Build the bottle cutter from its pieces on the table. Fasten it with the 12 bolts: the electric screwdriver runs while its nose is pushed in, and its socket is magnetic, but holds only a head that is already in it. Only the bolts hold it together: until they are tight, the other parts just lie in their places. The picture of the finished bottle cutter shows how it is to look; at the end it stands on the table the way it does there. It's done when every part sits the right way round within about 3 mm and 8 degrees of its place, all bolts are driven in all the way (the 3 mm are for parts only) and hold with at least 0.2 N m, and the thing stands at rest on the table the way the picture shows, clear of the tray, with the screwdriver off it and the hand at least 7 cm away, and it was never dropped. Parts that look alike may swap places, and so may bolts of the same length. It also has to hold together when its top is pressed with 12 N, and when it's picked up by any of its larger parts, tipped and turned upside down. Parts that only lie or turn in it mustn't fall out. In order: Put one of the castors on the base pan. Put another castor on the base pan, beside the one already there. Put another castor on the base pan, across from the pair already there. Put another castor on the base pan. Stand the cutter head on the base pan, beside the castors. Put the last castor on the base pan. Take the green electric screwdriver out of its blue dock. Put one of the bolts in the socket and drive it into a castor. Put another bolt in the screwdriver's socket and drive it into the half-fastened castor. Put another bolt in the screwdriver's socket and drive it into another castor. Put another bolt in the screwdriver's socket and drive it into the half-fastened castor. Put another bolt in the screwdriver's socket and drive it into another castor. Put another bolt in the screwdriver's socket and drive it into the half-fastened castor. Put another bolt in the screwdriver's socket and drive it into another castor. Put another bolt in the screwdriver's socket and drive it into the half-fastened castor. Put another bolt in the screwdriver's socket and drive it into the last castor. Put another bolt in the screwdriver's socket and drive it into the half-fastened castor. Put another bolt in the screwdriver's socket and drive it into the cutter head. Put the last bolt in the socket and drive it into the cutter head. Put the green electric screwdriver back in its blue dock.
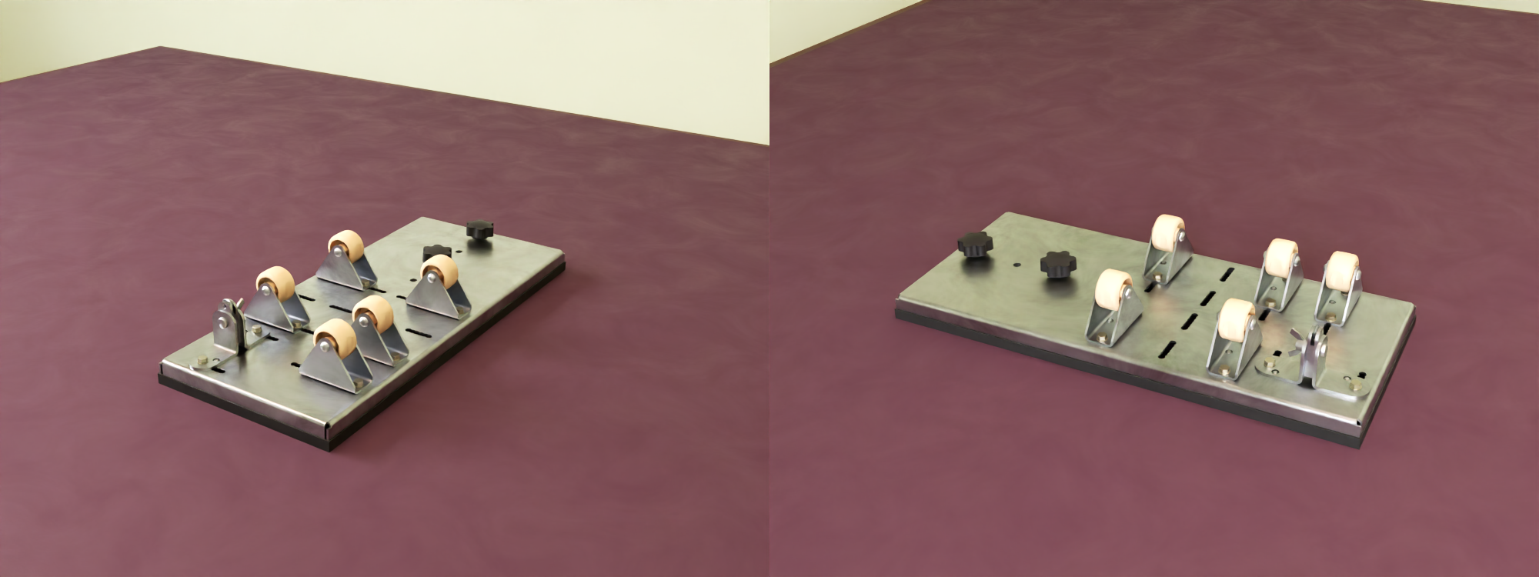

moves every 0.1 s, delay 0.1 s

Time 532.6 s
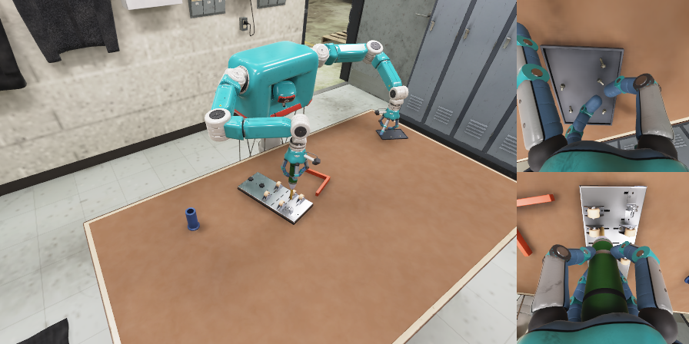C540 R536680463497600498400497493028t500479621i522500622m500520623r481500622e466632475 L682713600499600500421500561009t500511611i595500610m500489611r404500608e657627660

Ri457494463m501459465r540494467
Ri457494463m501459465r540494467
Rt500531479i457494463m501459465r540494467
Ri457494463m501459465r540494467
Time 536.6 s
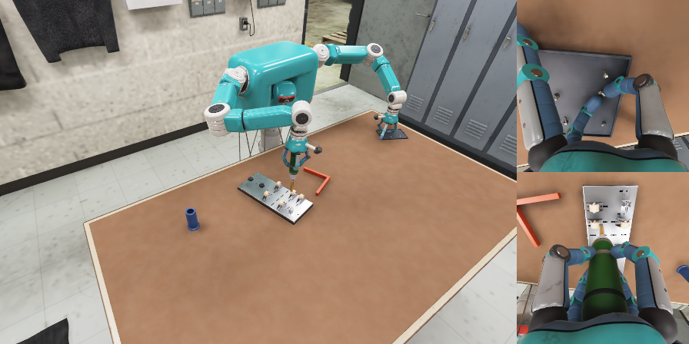C540 R535667464496600499400496493028t500479622i522500622m500520623r481500622e467626475 L682719600500600500418500558006t500510610i595500610m500490610r404500608e657631658

Ri457494462m501459465r540494467 Lt500496501m500504501
R500497501i457494462m501459465r540494467 Lt500496501m500504501
Ri457494462m501459465r540494467 Lt500499500m500501500
Ri457494462m501459465r540494467 L499501501t500498498i500500499m500504497r502500502
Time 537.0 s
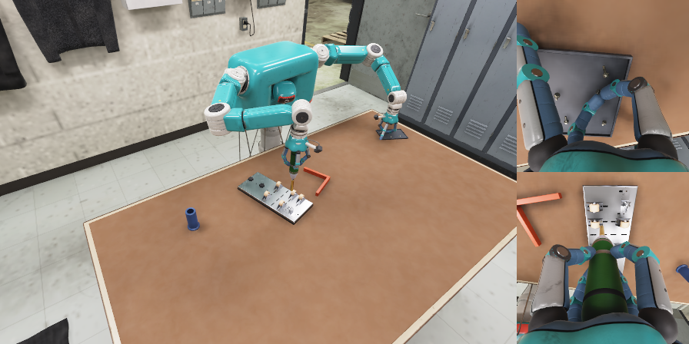C540 R536667463496600499400496493028t500479622i522500622m500520623r481500622e467626475 L682719600500600500418500558000t500505611i595500610m500494611r404500608e657631658

Ri457494462m501459465r540494467 Lt500498497i499500501m500505495r504500503
Ri457494462m501459465r540494467 Lt500497498i498500502m500506497r505500504
Ri457494462m501459465r540494467 Lt500496498i498500502m500506497r505500504
Ri457494462m501459465r540494467 Li497500502m500507496r505500504
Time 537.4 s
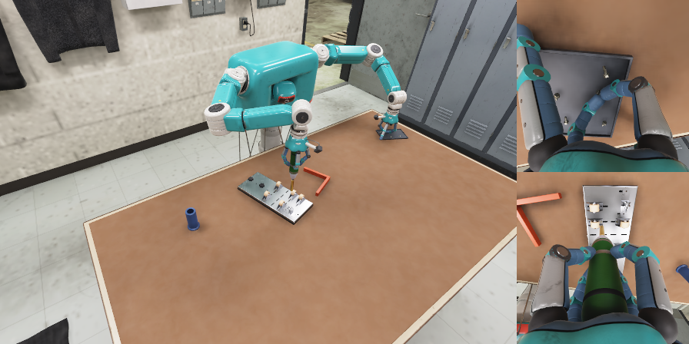C540 R536667463496600499400496493028t500479622i522500622m500520623r481500622e467626475 L682719600500600500418500558000t500505610i592500612m500494610r408500612e657631658

Ri457494462m501459465r540494466 Lt500495497i496500503r505500504
Ri457494462m501459465r540494466 Lm500508494r506500504
Ri457494462m501459465r540494466 Lt500494496i494500504m500509493
Ri457494462m501459465r540494466 Lm500510493r506500504
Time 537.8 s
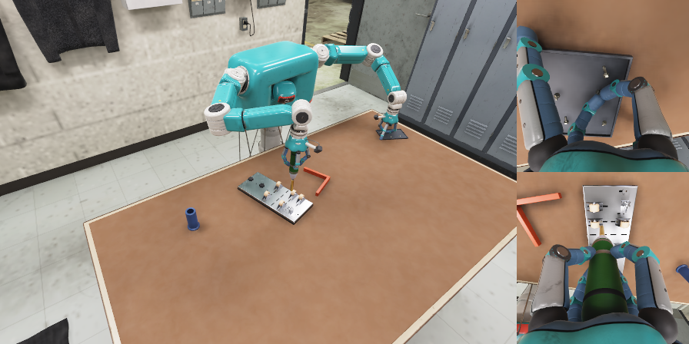C540 R536667463496600499400496493028t500479622i522500622m500520623r481500622e467626475 L682719600500600500418500558000t500505611i590500614m500494611r411500615e657631658

Ri457494462m501459465r540494466 L499498501
Ri457494462m501459465r540494466 L499494502i494500504
Ri457494462m501459465r540494466 L500489502r506500504
Ri457494462m501459465r540494466 L500485501i494500503r506500503
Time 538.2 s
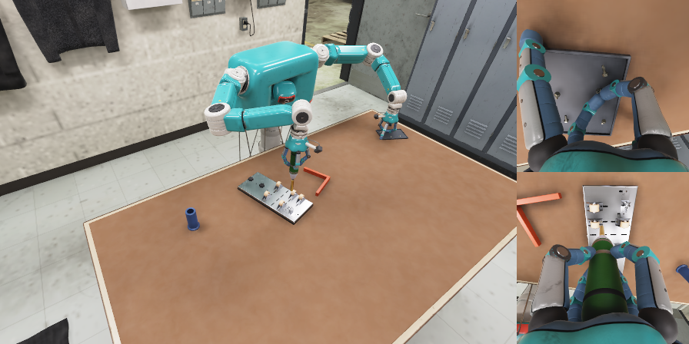C540 R536667463496600499400496493028t500479622i522500622m500520623r481500622e467626475 L682718600500600500418500558000t500505611i585500617m500494611r415500617e657630659

Ri457494462m501459465r540494466 L500485500r505500503
Ri457494462m501459465r540494466 L499488500i496500502r505500502
Ri457494462m501459465r540494466 L499491501i495500502r505500502
Ri457494462m501459465r540494466 L499493501i495500502
